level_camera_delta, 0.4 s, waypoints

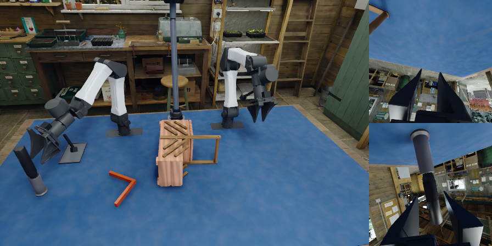R -545 597 634, -44 31 -85, 89 0 -46, 60. L 346 531 842, 15 82 -56, 97 -1 24, 40. Camera 744, 1 55 83, 100 -2 0

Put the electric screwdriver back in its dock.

done
